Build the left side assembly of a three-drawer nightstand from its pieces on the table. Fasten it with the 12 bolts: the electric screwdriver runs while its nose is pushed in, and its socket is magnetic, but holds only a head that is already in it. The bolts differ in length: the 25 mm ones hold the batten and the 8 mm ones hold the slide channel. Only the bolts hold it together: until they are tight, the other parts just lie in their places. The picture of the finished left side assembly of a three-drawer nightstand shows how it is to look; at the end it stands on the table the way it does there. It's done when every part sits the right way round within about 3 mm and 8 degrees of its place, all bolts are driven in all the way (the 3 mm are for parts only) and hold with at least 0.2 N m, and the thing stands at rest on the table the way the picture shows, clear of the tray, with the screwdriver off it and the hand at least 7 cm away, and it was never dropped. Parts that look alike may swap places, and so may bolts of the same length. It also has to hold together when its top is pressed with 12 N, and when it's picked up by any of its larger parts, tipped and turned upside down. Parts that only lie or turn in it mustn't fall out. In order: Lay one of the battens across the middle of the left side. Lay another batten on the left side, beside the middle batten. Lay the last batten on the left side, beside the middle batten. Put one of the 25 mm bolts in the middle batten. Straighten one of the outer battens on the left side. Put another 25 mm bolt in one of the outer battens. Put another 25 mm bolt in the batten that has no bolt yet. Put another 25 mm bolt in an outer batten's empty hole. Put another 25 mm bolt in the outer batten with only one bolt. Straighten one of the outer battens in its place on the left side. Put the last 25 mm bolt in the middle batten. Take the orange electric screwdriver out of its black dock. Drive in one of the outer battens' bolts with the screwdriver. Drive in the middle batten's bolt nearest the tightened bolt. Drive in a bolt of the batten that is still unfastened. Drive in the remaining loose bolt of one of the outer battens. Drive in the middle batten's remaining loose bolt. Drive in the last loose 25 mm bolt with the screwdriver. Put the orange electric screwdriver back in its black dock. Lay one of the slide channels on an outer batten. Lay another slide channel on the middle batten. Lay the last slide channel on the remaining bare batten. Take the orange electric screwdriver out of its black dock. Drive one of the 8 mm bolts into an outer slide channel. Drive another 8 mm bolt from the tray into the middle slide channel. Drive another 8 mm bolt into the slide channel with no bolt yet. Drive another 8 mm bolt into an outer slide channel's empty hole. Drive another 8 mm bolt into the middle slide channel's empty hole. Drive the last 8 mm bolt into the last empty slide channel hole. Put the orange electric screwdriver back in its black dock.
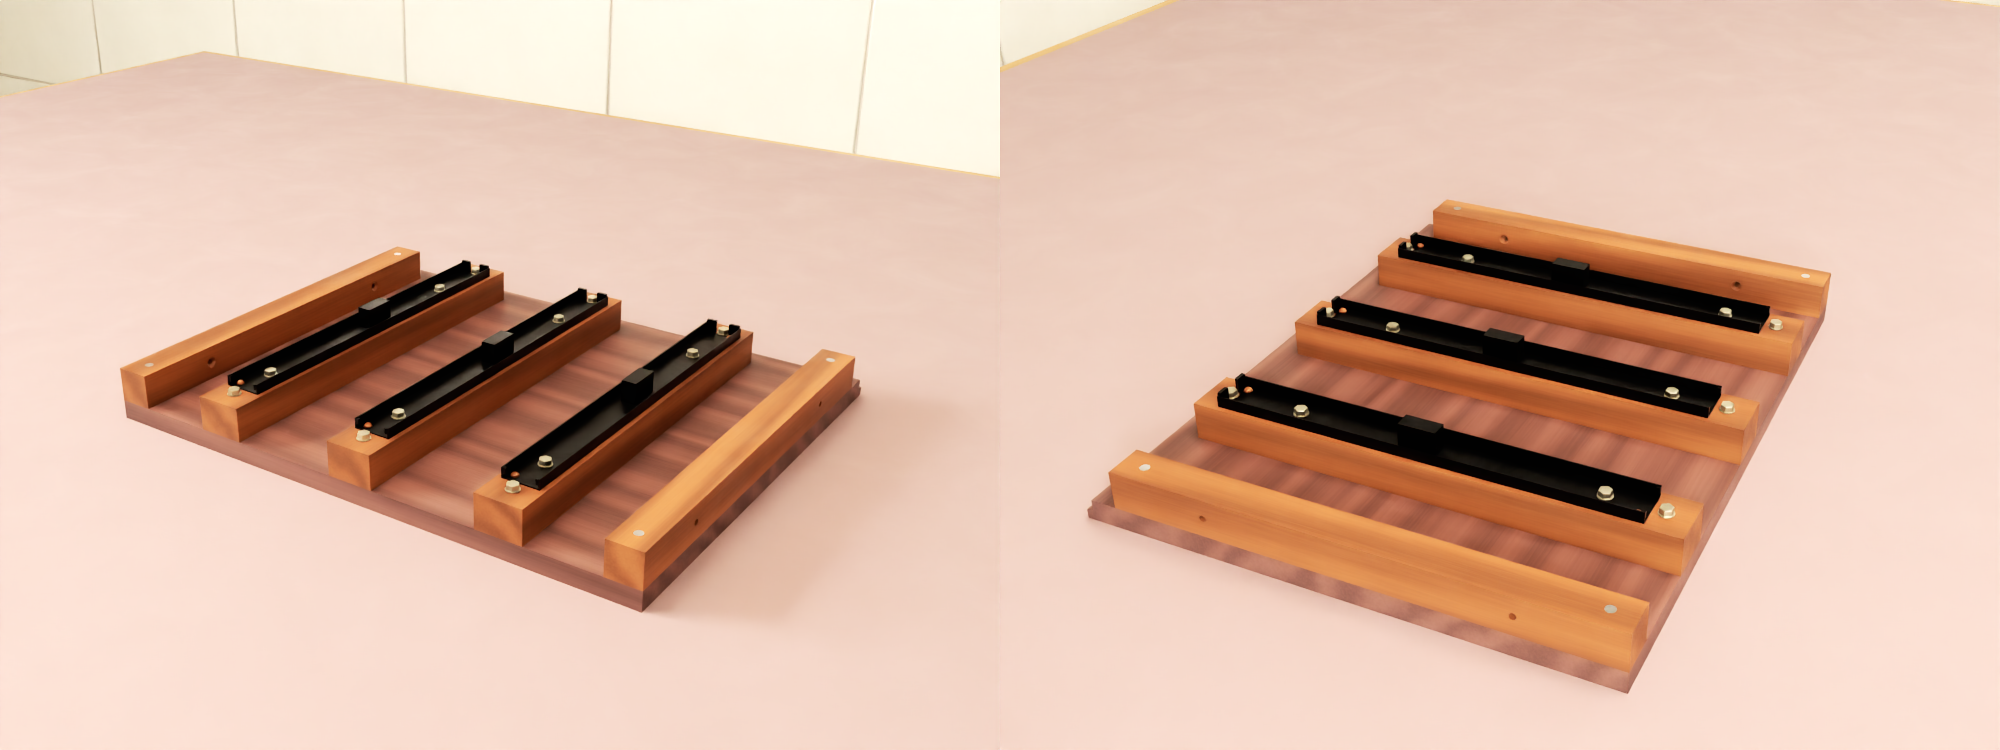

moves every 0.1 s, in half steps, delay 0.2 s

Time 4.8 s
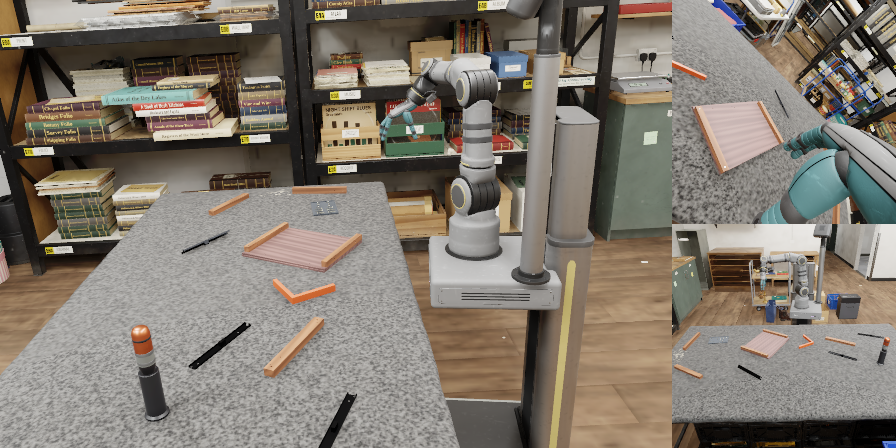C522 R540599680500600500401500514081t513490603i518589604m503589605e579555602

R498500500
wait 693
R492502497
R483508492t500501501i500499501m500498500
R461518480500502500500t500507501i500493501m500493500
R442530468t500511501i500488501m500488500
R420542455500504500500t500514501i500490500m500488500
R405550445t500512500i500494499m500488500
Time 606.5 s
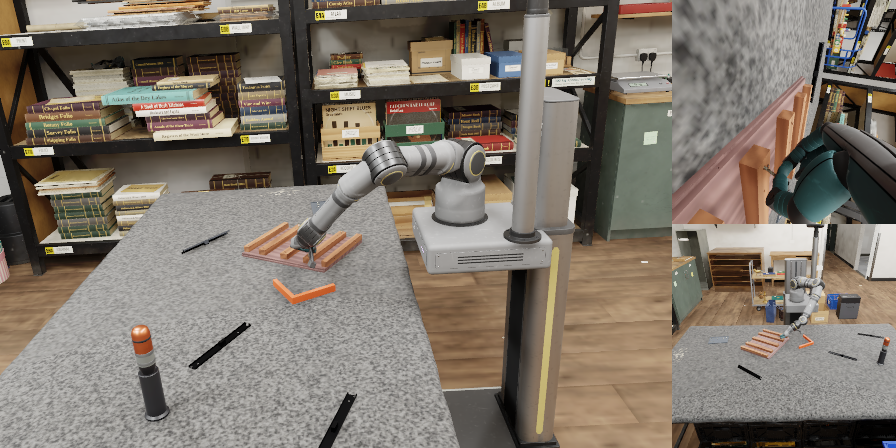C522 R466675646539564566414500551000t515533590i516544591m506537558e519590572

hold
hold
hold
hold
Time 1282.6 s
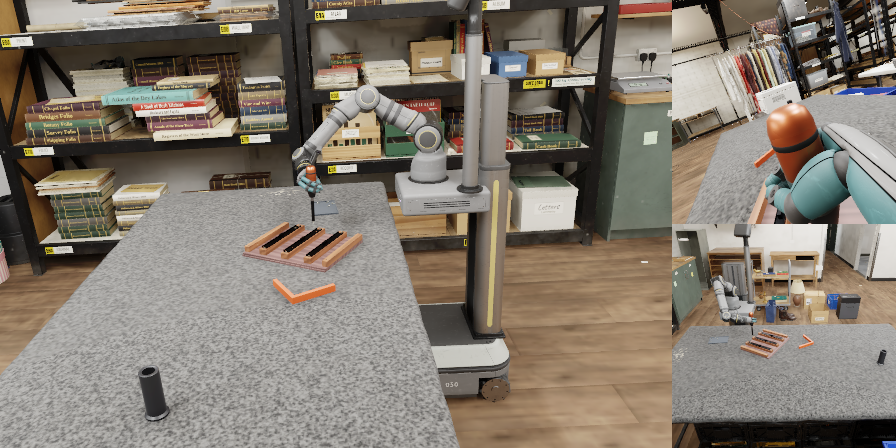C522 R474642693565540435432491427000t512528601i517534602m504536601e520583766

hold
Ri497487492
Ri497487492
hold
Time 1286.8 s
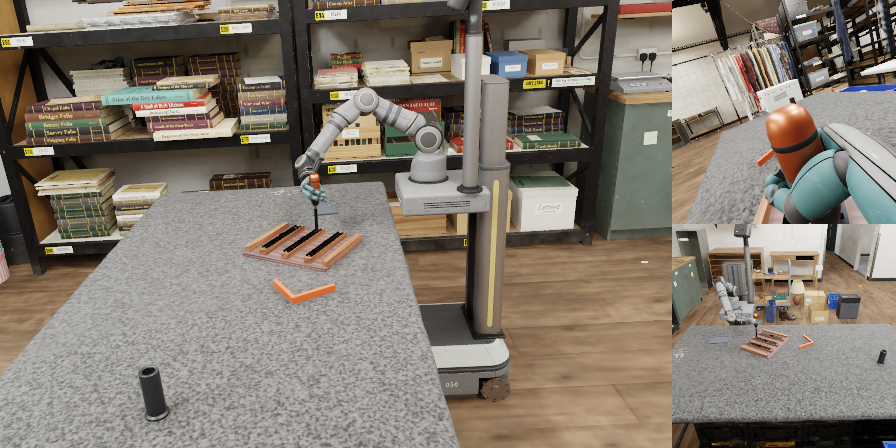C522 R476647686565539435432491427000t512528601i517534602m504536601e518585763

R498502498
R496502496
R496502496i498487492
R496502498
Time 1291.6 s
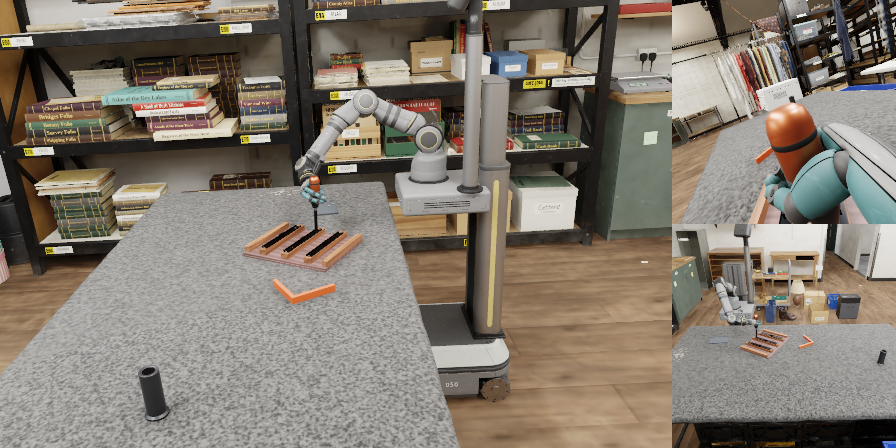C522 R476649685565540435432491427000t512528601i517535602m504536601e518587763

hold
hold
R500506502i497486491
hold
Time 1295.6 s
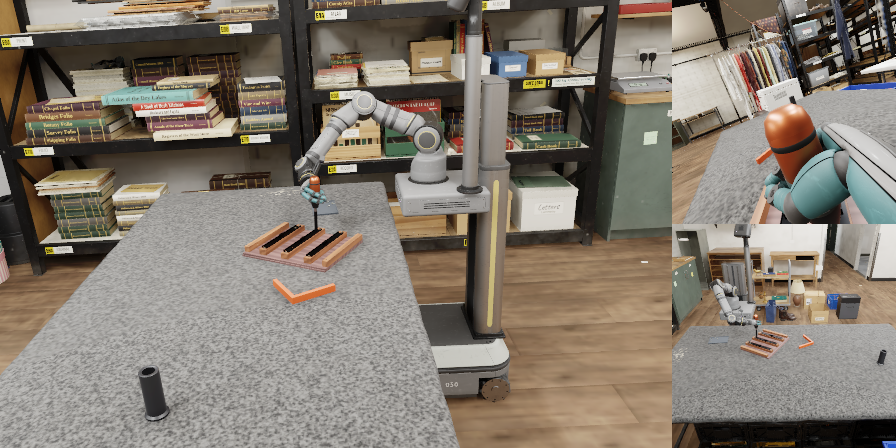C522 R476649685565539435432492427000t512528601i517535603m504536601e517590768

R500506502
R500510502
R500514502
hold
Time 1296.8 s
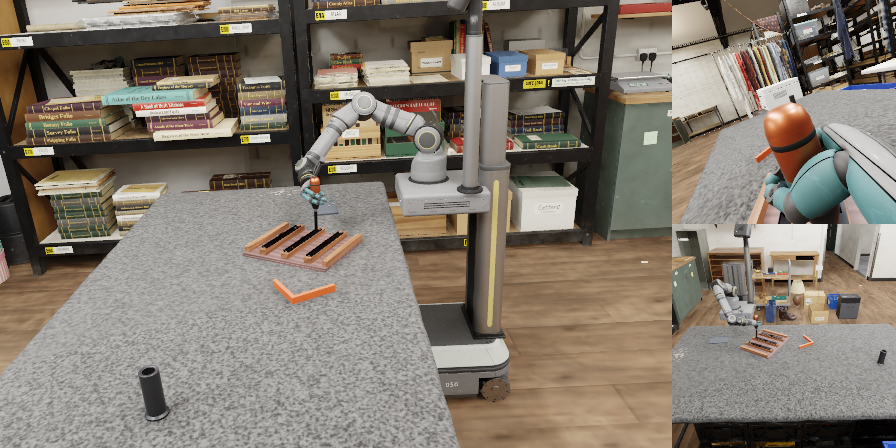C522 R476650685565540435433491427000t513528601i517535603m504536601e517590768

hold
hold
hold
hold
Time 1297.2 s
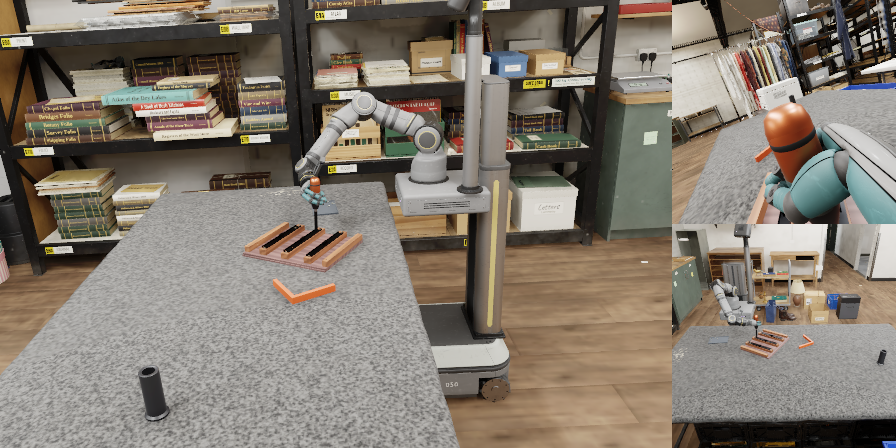C522 R476650685565540435433491427000t513528601i517535603m504536601e517590768

hold
hold
R498508502
hold
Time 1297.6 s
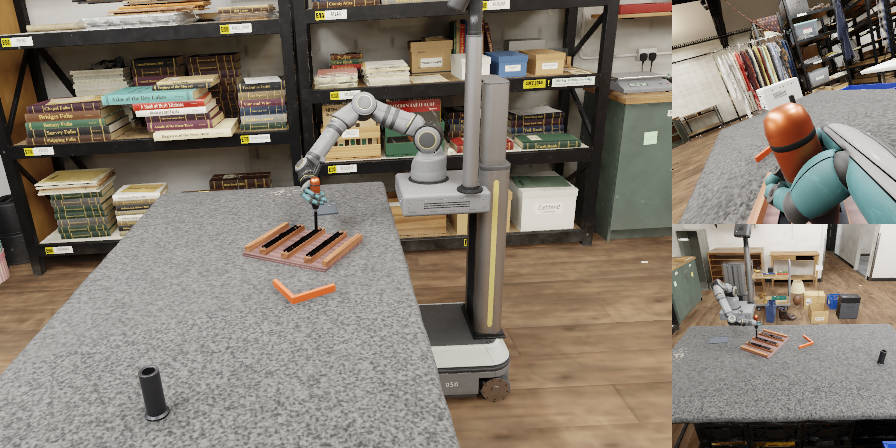C522 R476650685565540435433491427000t513528601i517535603m504536601e517590768

R500506502
R500506502
hold
hold
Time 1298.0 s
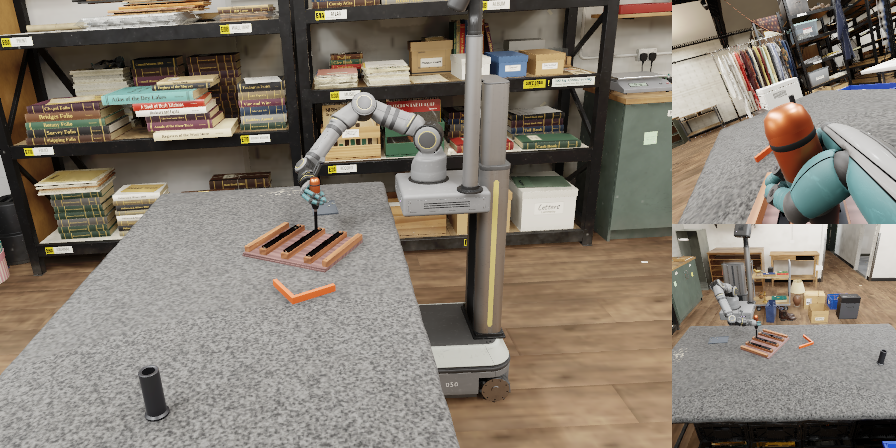C522 R476650685565540435433491427000t513528601i517535603m504536601e516590768

hold
hold
R500508502
hold
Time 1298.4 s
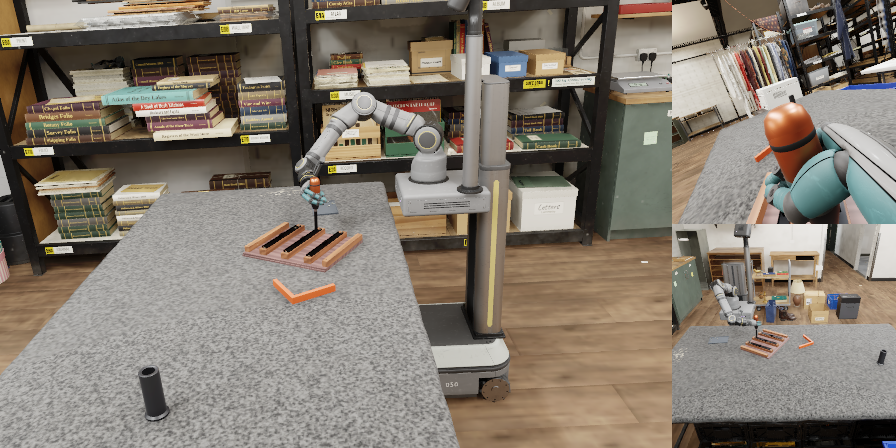C522 R476650685565540435433491427000t513528601i517535603m504536601e517590768

R500506502
hold
hold
Rt500509498
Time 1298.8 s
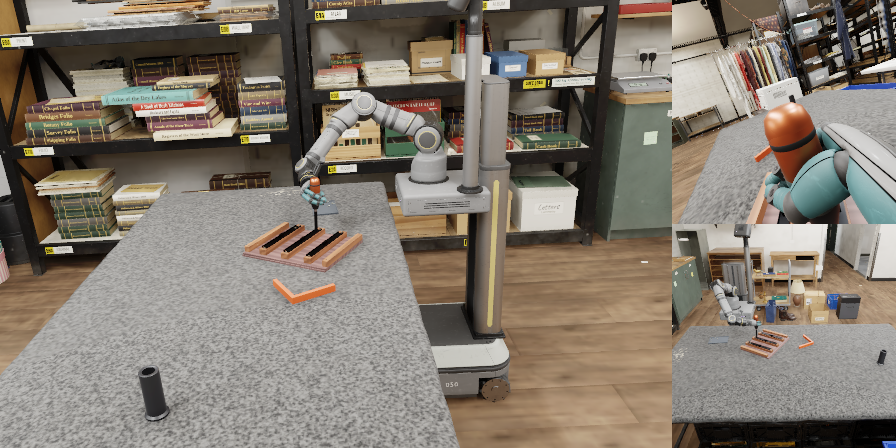C522 R476650685565540435433491427000t513528601i517535603m504536601e517590768

hold
hold
hold
Rt501510497
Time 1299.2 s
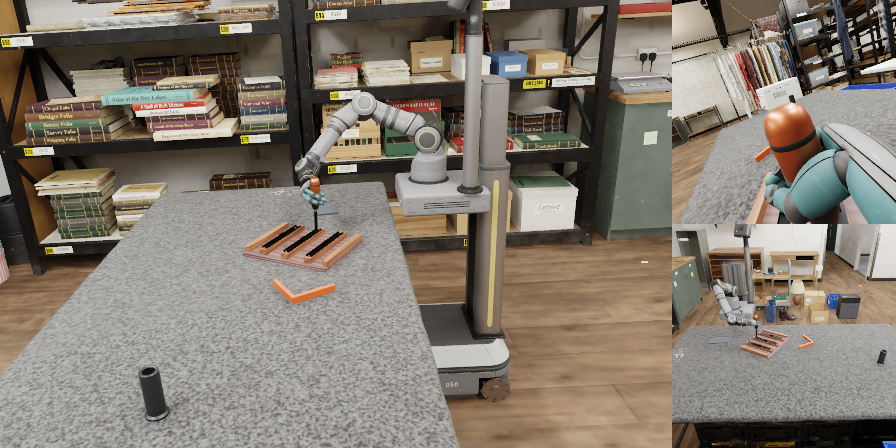C522 R476650685565540435433491427000t512527601i517535603m504536601e517590768

Re493524529
hold
hold
hold
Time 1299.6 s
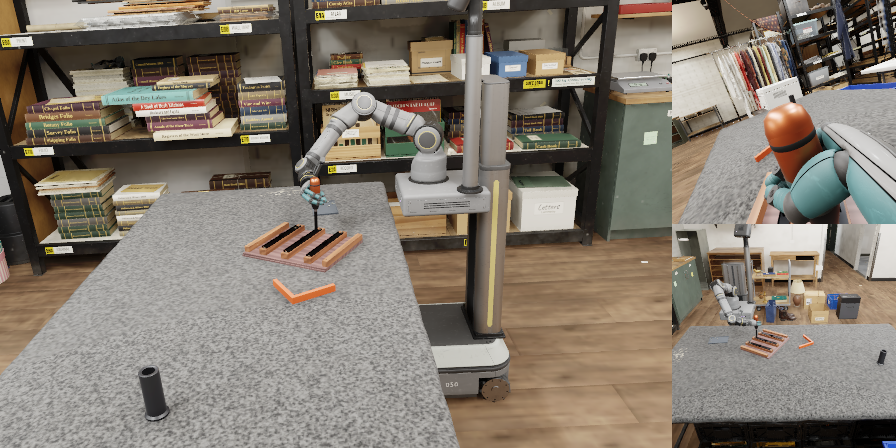C522 R476650685565540436433492427000t512528601i517535603m504536601e516591769

hold
hold
hold
hold
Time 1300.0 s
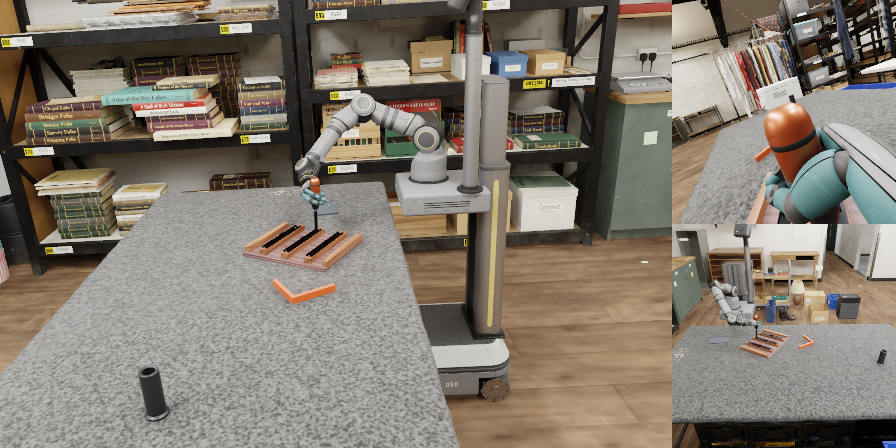C522 R476650685565540436433491427000t512528601i517535603m504536601e516592772

hold
hold
hold
hold
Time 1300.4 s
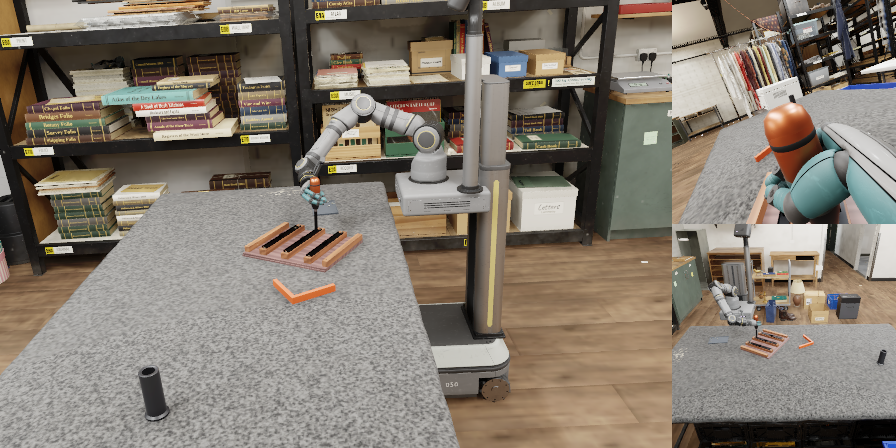C522 R476650685565540436433491427000t512528601i517535603m504536601e516592772

hold
hold
hold
hold
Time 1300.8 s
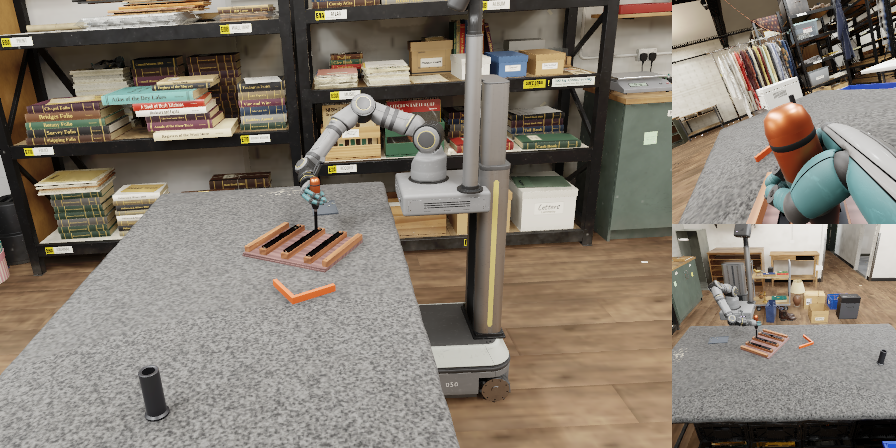C522 R476650685565540436433491427000t512528601i517535602m504536601e516592772

hold
hold
hold
hold
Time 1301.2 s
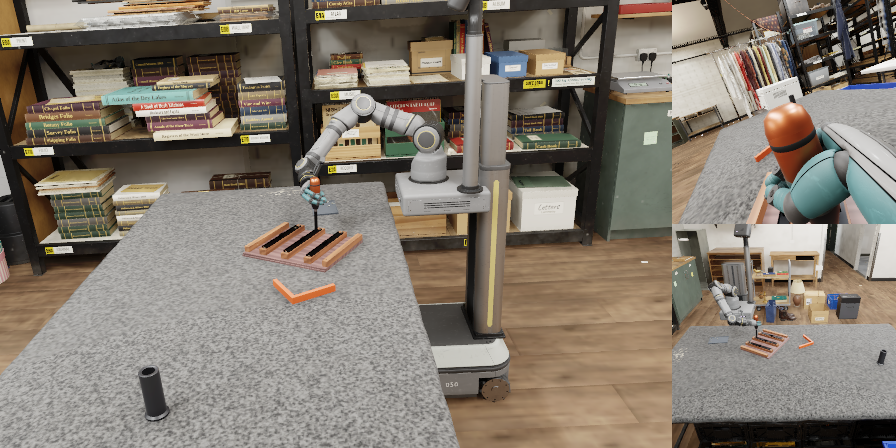C522 R476650685565540436433491427000t512528601i517535602m504536601e516592772

hold
hold
hold
hold
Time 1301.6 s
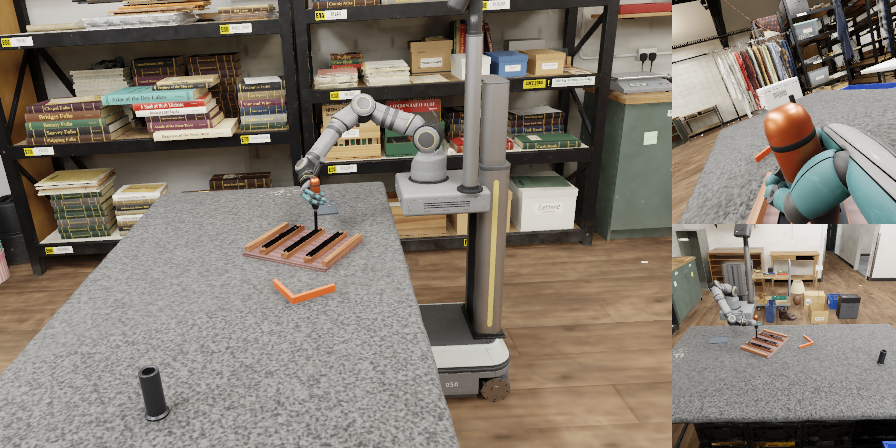C522 R476650685565540436433491427000t512528601i517535602m504536601e516592772

hold
hold
hold
hold
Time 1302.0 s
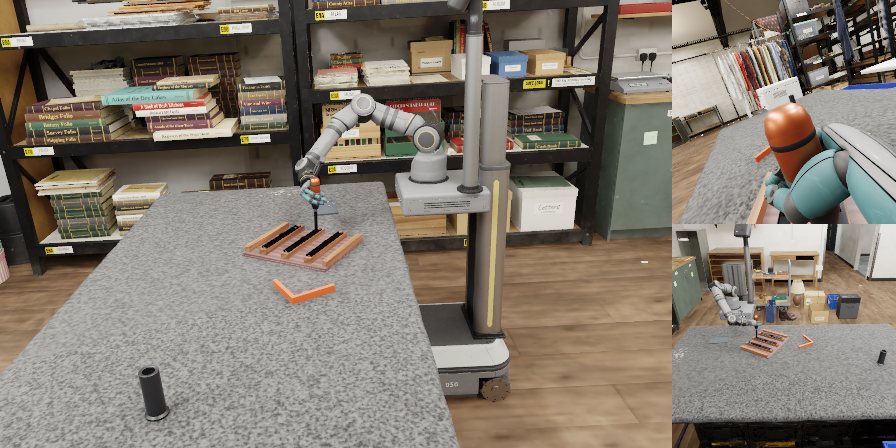C522 R476650685565540436433491427000t512528601i517535602m504536601e516592772

hold
hold
hold
hold
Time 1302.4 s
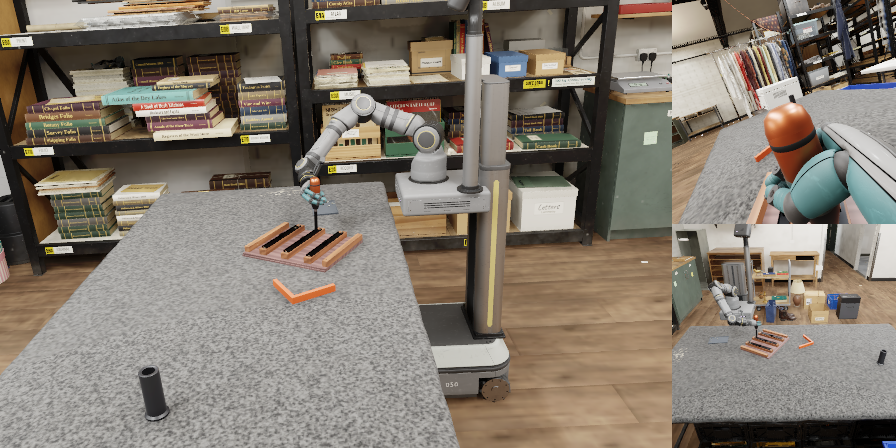C522 R476650685565540436433491427000t512528601i517534602m504536601e516592772

hold
Ri497486492
hold
Rt500509498
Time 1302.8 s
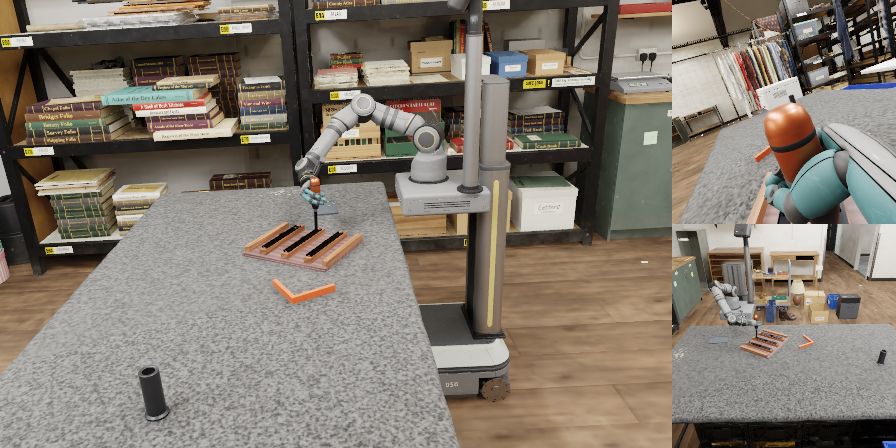C522 R476650685565540436433491427000t512528601i517534602m504536601e516592772

hold
hold
hold
hold
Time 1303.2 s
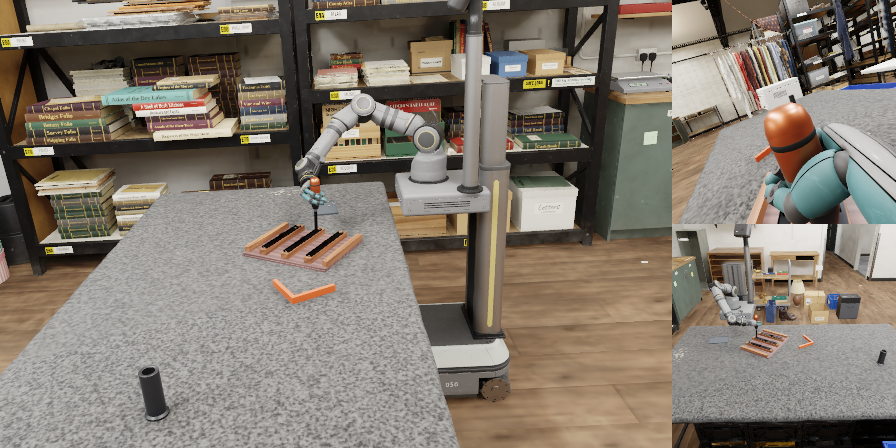C522 R476650685565540436433491427000t512528601i518536603m504536601e516592772

hold
hold
hold
hold
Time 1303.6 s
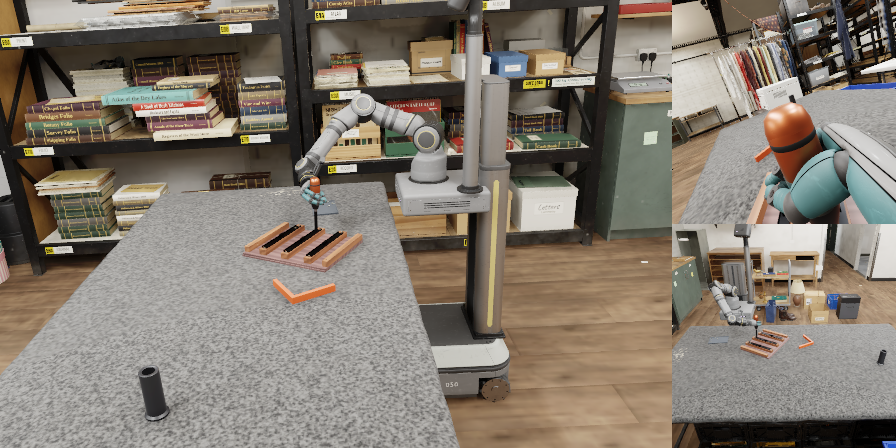C522 R476650685565540436433491427000t512527601i518535603m504536601e516592772

hold
hold
hold
hold
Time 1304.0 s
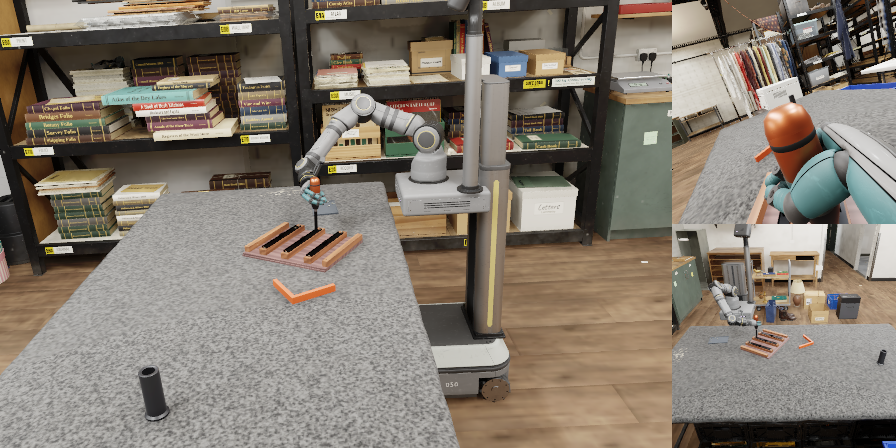C522 R476650685565540436433491427000t512527601i517535603m504536601e516592772

hold
hold
hold
hold
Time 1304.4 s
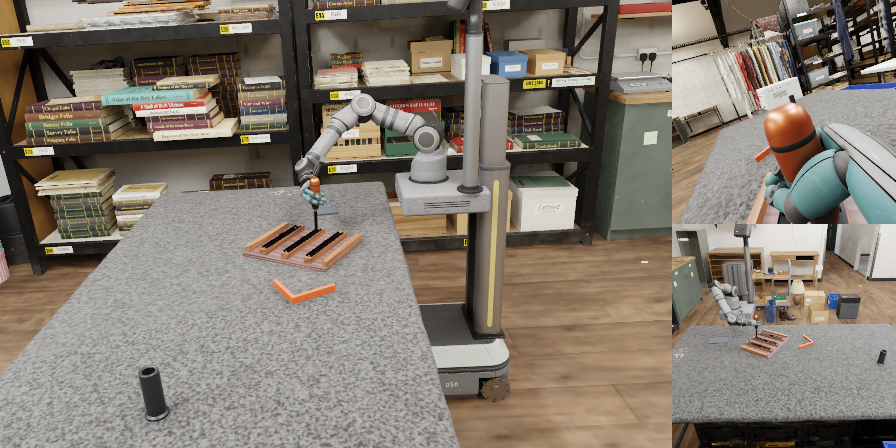C522 R476650685565540436433491427000t512527601i517535603m504536601e516592772

hold
hold
hold
Rt501510497
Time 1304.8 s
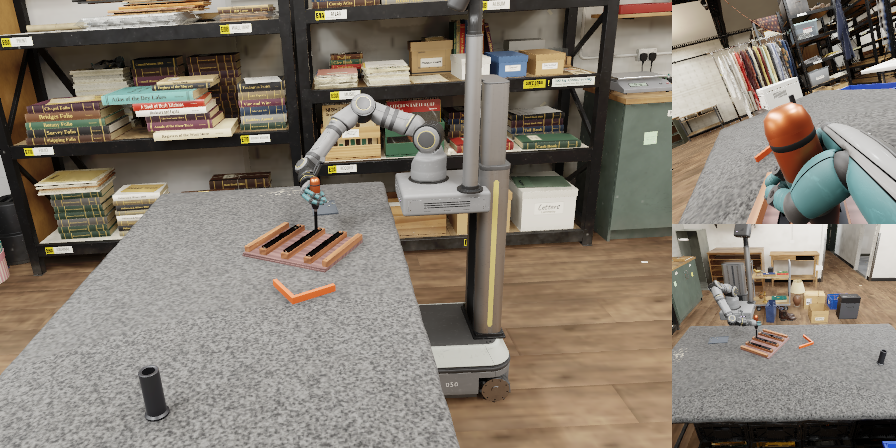C522 R476650685565540436433491427000t512527601i517535603m504536601e516592772

R500500502
R498494502t501507499i498489494
R498494502500500500500t500503500i499495498
R498498502502500502500t500499500i500499500
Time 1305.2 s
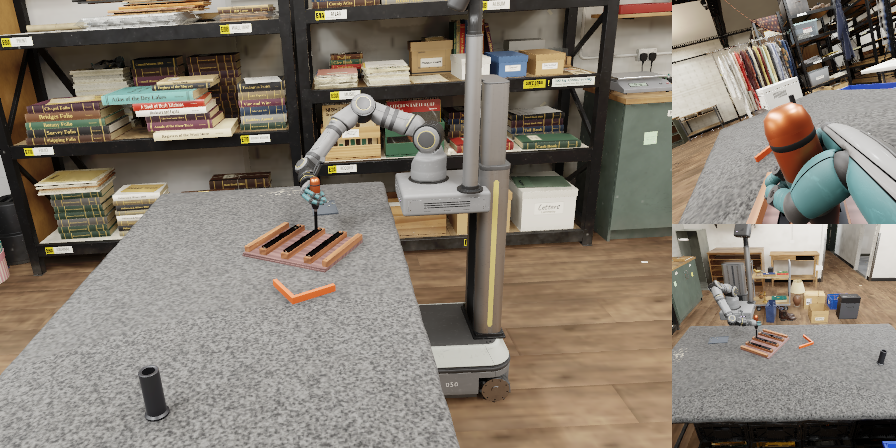C522 R476650685565540436433491427000t512528601i517535603m504536601e516592772

R498502502507502507500t500499500i500499500m500502500
R498504502512502513500
R498506502514502516500
R498506504516502518500
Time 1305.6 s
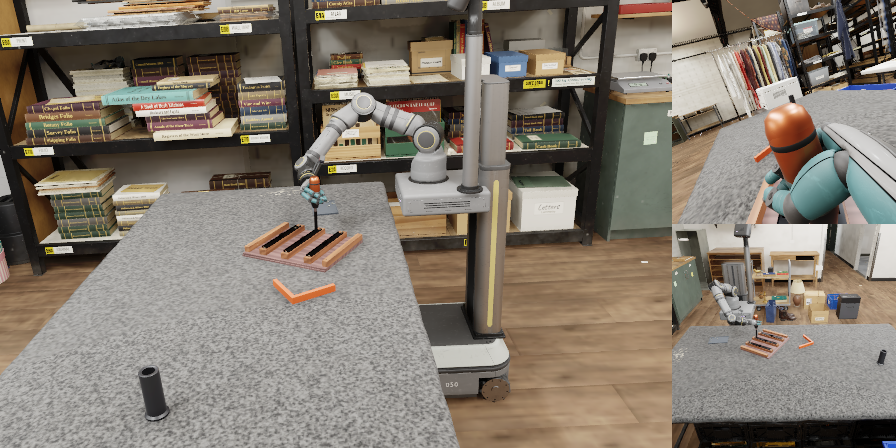C522 R476649685564542436433492427001t512524602i518540605m504536601e517591772

R498506504516502518500i499496498
R498506504516502518500t500502499i499495497
R498504502514502516500t500503499
R498502502514502513500i499496498
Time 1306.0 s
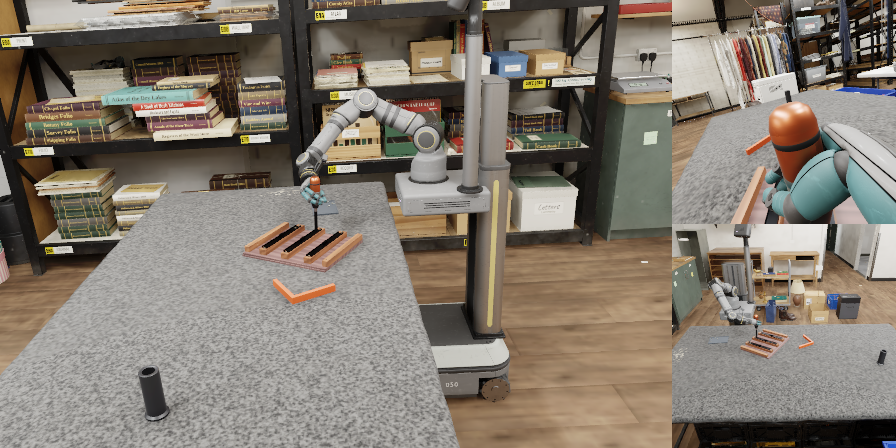C522 R475650686559553439433491427002t512524602i518539604m504538601e518587771

R498500502509502509500t499502500
Rt499502500
Ri500497499
Rt499500502i500505502m499505504
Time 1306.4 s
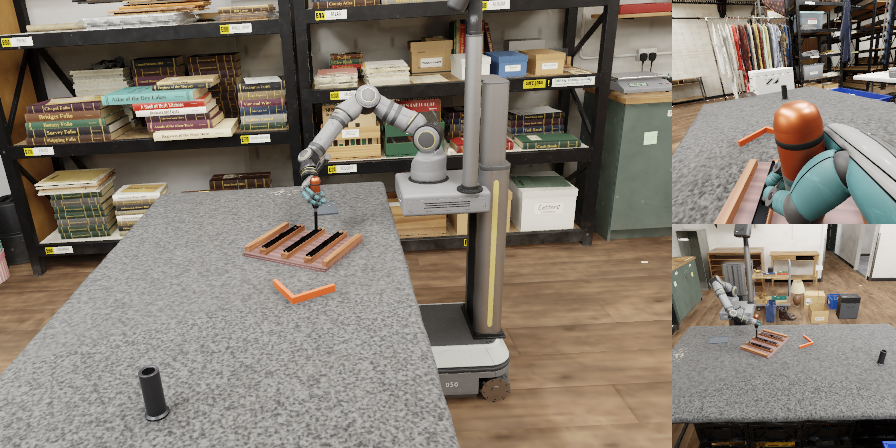C522 R475651686554561443433491427000t513525601i517536603m504538601e520584770

Rt500503502i500503502m500506504
Rt502514498i499495497m500501501
Rt503524492i498484491m500495497
Rt503526490i498481489m500493496
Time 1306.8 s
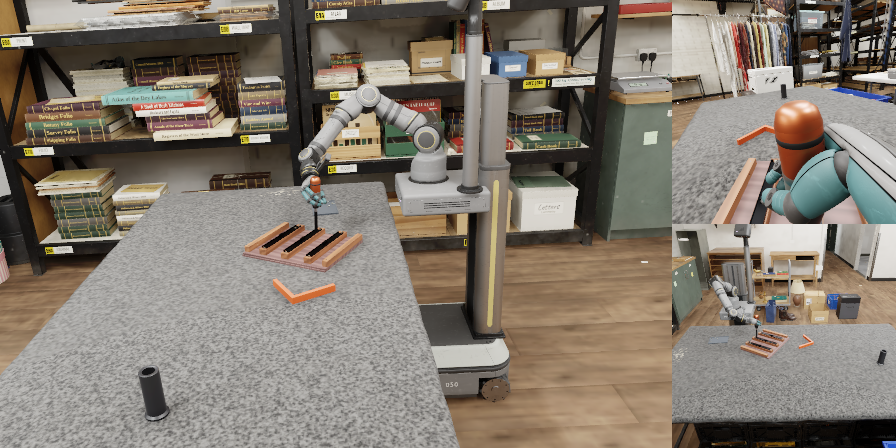C522 R475651686554562443432491427006t512524603i518541605m504542604e520584770

Rt502522491i498486492
Rm500498499
hold
hold
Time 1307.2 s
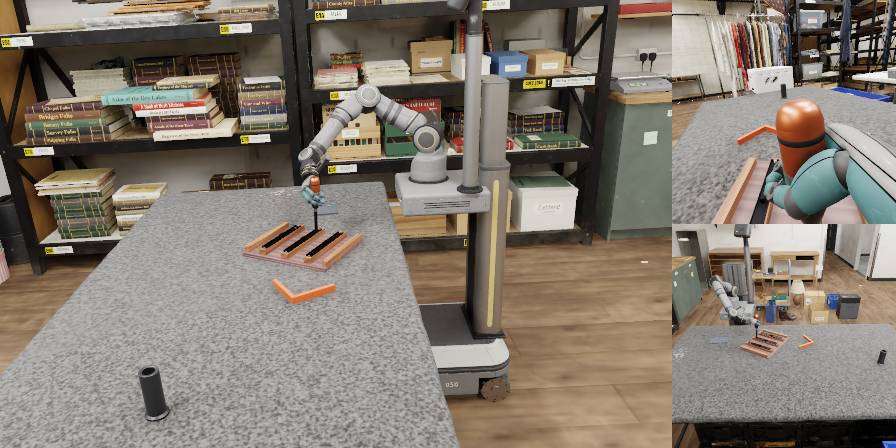C522 R475651686554562443432491427000t513530602i517537603m504537601e520584770

hold
hold
hold
hold
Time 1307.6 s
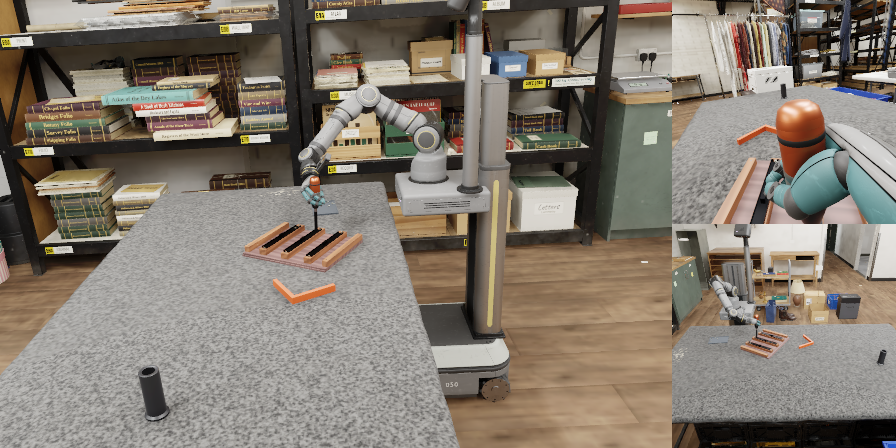C522 R475651686554562443432492427000t513530602i517537603m503536601e520584770

Rm501500500
hold
hold
hold
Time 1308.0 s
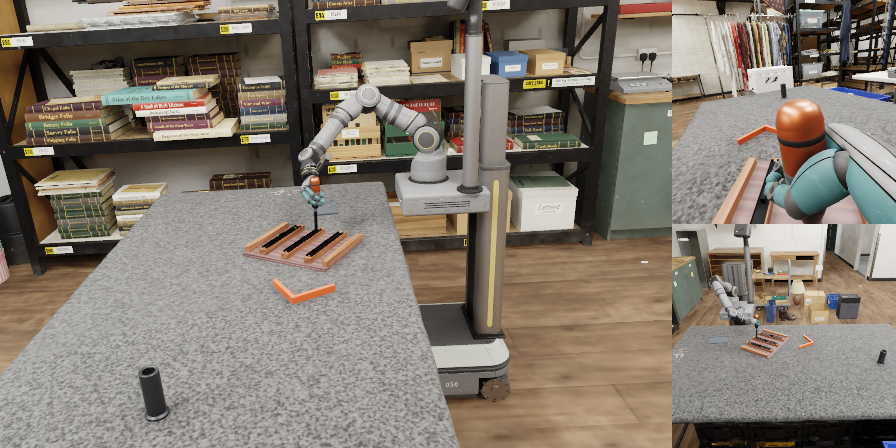C522 R475651686554562443432492427000t513530602i517537603m504536601e520584770

hold
hold
hold
hold
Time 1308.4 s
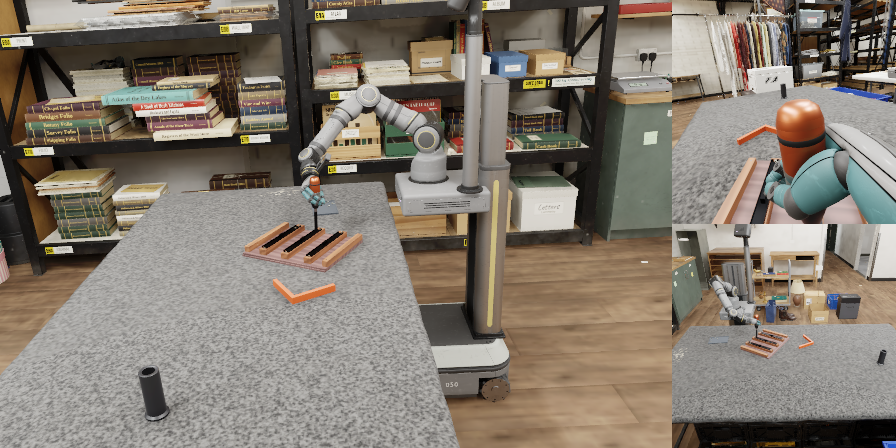C522 R475651686554562443432492427000t513530602i517537603m504537601e520584770

hold
hold
hold
Rt501521491
